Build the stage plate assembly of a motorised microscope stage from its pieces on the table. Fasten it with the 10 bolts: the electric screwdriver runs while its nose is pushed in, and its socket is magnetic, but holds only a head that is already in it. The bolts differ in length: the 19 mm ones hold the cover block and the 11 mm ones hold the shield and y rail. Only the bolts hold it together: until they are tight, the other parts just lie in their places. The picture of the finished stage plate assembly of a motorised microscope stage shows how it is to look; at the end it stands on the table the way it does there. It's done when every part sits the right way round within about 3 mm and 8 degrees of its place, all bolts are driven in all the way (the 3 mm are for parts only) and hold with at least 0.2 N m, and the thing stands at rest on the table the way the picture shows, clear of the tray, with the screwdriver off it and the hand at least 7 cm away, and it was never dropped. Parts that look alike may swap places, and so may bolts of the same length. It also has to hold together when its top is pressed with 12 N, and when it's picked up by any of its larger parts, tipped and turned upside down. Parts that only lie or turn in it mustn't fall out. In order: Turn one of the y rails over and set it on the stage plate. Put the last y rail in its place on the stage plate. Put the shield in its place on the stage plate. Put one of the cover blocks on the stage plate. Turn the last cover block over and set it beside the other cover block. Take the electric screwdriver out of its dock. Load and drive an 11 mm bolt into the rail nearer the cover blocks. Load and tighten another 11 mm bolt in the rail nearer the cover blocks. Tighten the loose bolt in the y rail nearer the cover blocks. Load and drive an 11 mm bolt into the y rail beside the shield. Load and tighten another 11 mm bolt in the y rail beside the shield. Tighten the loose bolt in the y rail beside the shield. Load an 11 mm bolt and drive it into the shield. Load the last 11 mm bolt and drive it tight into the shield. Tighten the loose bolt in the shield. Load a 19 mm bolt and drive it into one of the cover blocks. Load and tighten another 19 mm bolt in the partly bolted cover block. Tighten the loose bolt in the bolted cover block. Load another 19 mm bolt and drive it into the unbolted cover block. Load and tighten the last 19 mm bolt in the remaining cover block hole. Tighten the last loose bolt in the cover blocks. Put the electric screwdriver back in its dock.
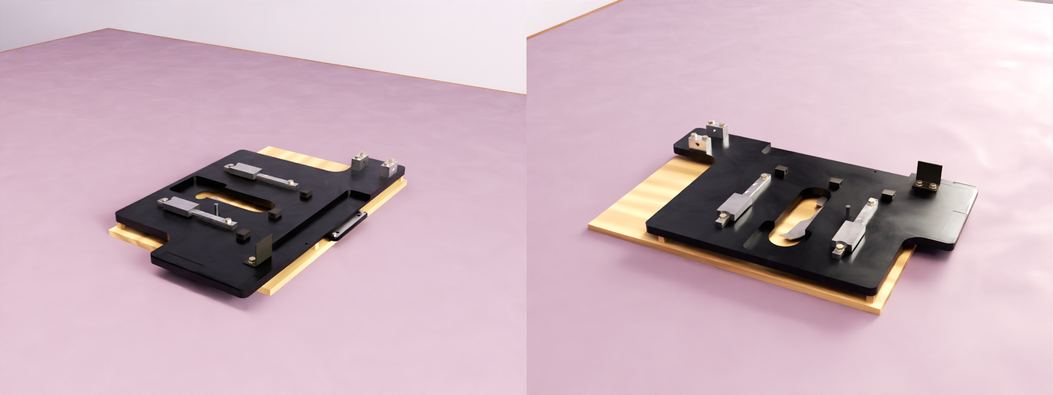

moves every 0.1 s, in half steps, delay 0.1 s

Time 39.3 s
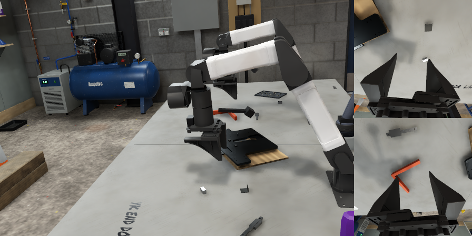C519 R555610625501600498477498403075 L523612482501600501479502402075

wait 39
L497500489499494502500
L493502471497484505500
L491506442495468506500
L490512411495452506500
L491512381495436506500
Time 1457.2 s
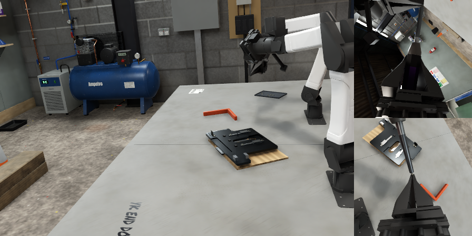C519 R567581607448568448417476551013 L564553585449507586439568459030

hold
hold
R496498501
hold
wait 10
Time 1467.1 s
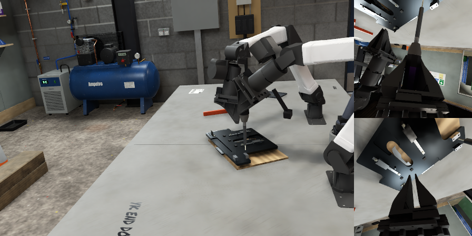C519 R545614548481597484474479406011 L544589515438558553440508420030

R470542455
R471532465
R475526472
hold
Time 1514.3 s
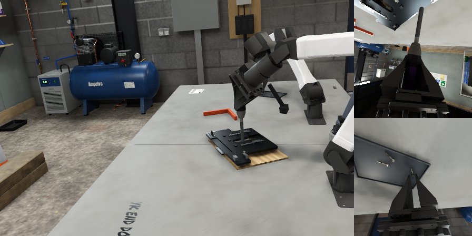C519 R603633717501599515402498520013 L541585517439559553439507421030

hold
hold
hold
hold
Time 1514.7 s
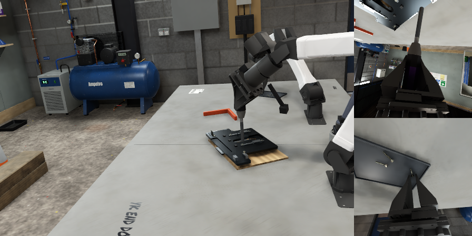C519 R603634718501599515402498520013 L541585517439559553439507421030

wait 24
R496530493494500500496
hold
R496530493494500500497
hold
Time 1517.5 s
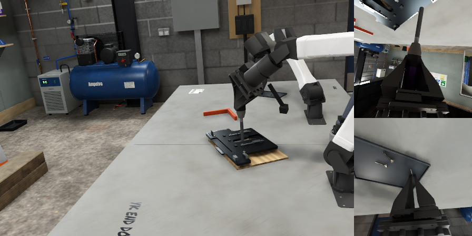C519 R603634718501599515402498520008 L541585517439559553439507421030

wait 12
R499502498500506500500
R504460505506516500500
R507448504506530500500
R511452495504542499500
R510456493502552499500
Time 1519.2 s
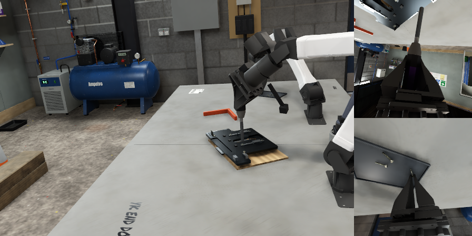C519 R604634718502599515403499523006 L541585517439559553439507421030

R511458495504560499500
R510462499504564499500
R513468502506566498500
R515470502505568496500
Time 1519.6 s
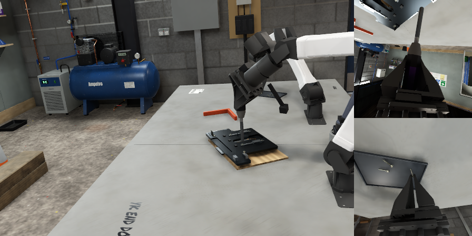C519 R604632716505599513409499542006 L541585517439559553439507421030

R516472504505568496500
R516478504503564497500
R517486501503558495500
R516490506503546497500
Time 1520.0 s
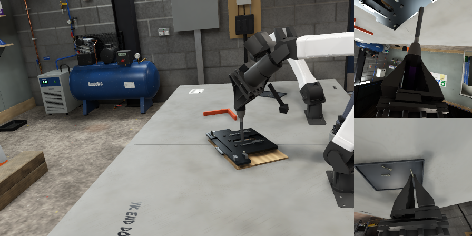C519 R604632717509599511424500565006 L541585517439559553439507421030

R512494511506534498500
R508496512508524498500
R509496510
R509498508
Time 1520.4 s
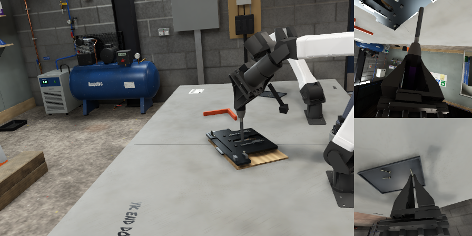C519 R605632717511599510435499576006 L541585517439559553439507421030

R507500508
hold
R504498507506504498500
R506496507
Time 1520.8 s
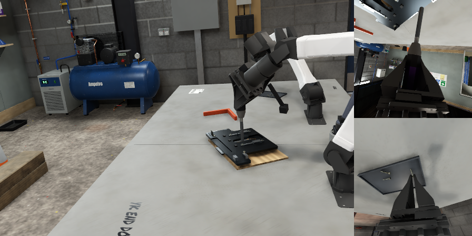C519 R605633718512599510438499578006 L541585517439559553439507421030

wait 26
R506500505504502499500
R504514499498502499500
R500528494494500500500
R500532494493500498500
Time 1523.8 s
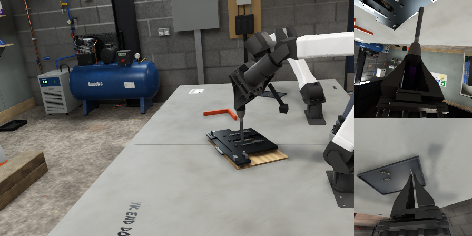C519 R605633718512599510438499578006 L541585517439559553439507421030

R500534494491500498503
hold
hold
hold
hold
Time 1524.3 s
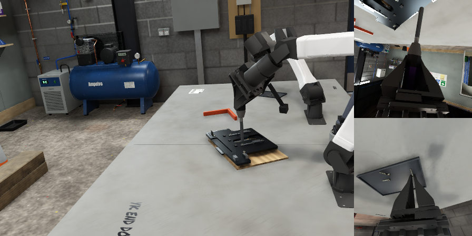C519 R605634718512599509438500578006 L541585517439559553439507421030

hold
R501526496493500498505
hold
hold
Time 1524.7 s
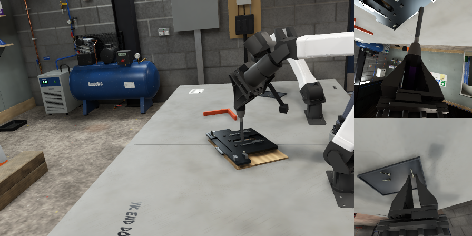C519 R605634717512599509438500578013 L541585517439559553439507421030

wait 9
R495500497498496501500
R489454497503488503500
R486426489504466505497
R489416478501434502500
R494414466496400501500
R501418454493372498500
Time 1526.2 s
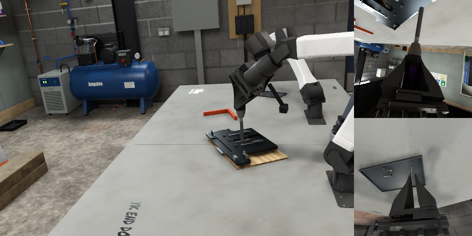C519 R604630717511599510429501570010 L541585517439559553439507421030

R507426448489352497500
R515434452488340495500
R521444458486334496500
R525456465485330498500
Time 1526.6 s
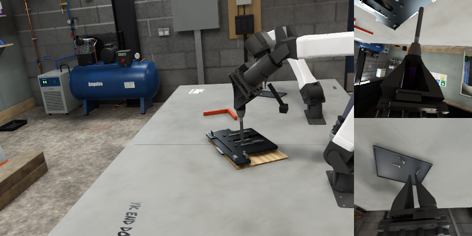C519 R605625710508599508402506520010 L541585517439559553439507421030

R524466476487328498500
R517472495489326499500
R510480505494326500500
R504490513494326502500
